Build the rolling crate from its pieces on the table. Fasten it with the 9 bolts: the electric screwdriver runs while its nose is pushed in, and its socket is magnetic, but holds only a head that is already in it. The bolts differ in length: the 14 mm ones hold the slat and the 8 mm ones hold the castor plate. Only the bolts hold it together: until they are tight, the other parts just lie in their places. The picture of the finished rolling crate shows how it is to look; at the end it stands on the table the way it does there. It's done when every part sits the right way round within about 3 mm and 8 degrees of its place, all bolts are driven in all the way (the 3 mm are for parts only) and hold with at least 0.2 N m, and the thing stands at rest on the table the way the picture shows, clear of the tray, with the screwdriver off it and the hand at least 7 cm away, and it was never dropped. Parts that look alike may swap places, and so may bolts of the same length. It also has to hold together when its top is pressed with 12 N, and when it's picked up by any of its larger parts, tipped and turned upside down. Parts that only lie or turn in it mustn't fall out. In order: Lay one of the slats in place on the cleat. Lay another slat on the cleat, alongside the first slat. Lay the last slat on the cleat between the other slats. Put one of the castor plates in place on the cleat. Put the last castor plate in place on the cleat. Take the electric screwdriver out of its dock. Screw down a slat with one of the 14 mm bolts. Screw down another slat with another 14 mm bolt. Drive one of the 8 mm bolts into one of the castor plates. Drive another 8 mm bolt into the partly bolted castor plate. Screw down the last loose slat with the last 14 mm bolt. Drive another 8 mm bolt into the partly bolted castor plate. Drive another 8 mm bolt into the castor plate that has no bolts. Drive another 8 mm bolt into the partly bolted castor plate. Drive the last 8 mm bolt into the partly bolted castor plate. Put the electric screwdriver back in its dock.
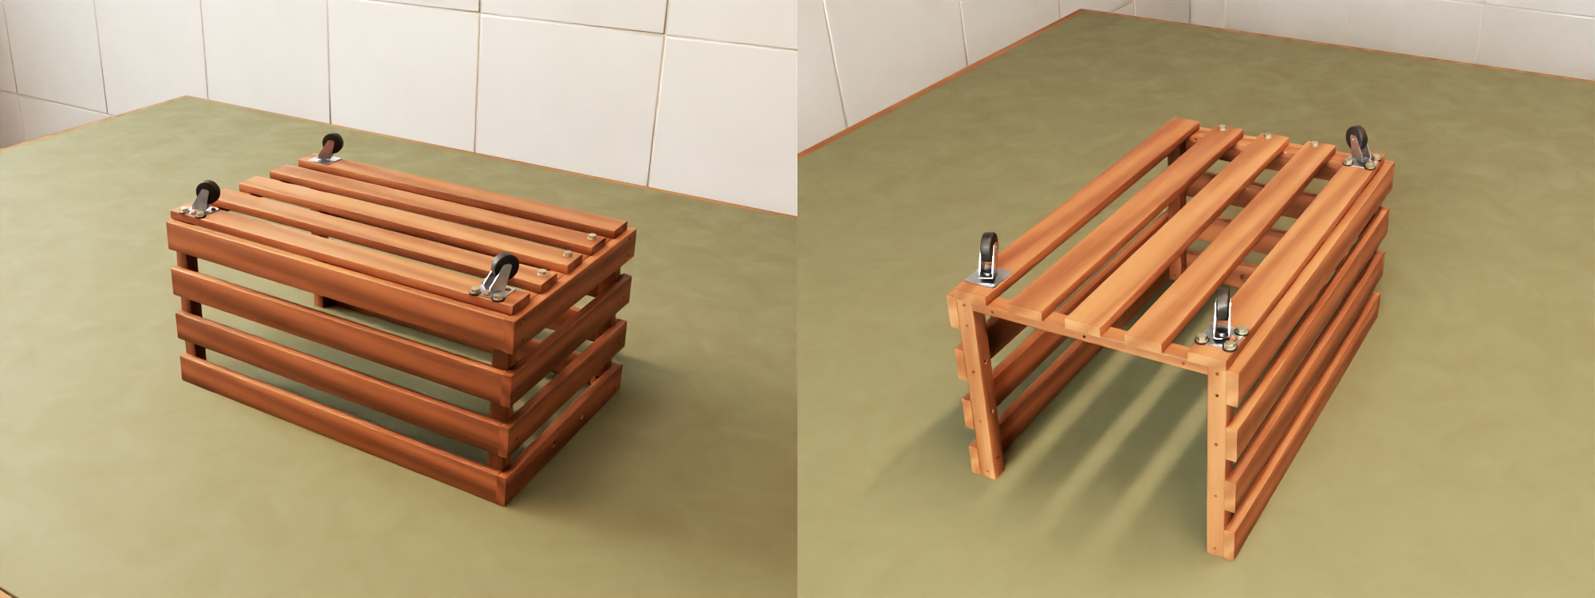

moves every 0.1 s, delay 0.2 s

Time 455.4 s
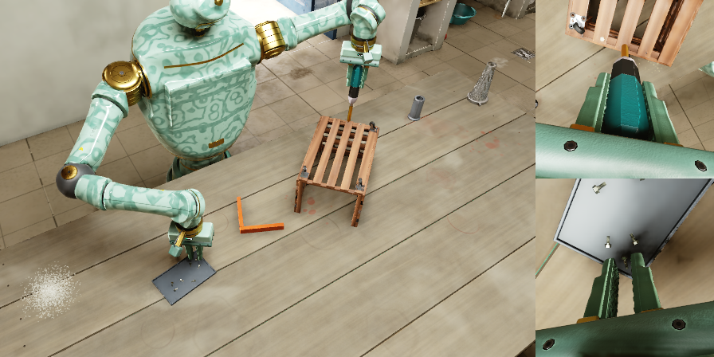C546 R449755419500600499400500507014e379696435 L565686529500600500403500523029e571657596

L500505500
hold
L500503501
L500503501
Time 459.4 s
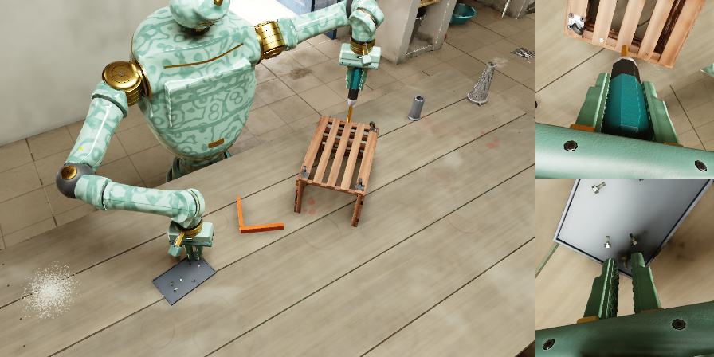C546 R449755419500600499400500507014e379696435 L565688529501600500403501523029e571658596

hold
L500504501
hold
hold
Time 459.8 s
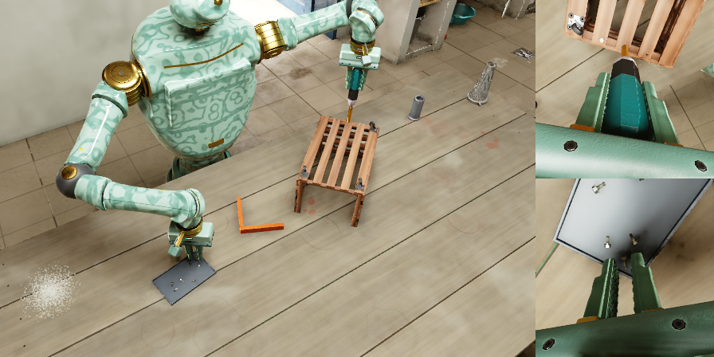C546 R449755419500600499400500507014e379696435 L565689528501600501403501523029e572658596

hold
hold
hold
hold
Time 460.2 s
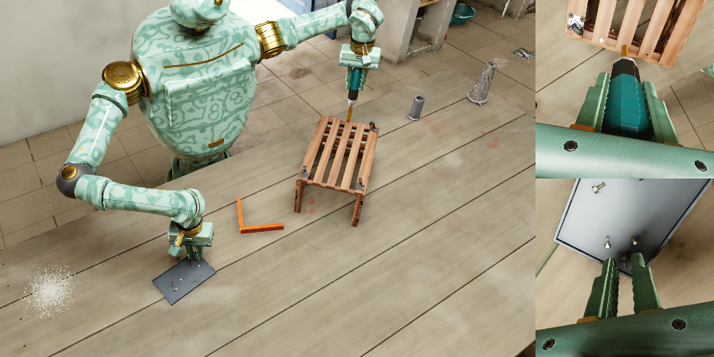C546 R449755419500600499400500507014e379696435 L565689529501600500403501523029e571658596

hold
hold
hold
hold
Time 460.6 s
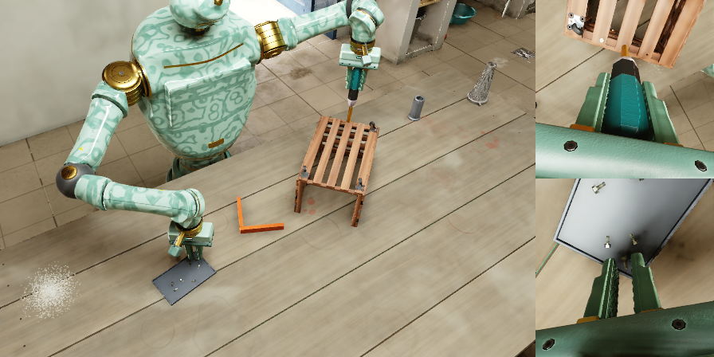C546 R449755419500600499400500507014e379696435 L565689529501600500403501523029e571658597

hold
hold
hold
hold
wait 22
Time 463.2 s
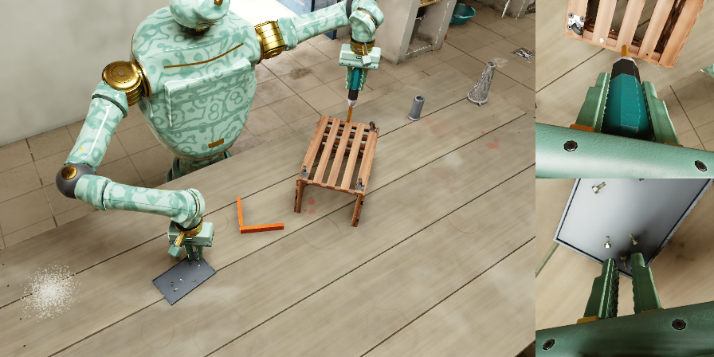C546 R449755419500600499400500507014e379696435 L565689529501600500403501523029e572658596

hold
hold
hold
hold
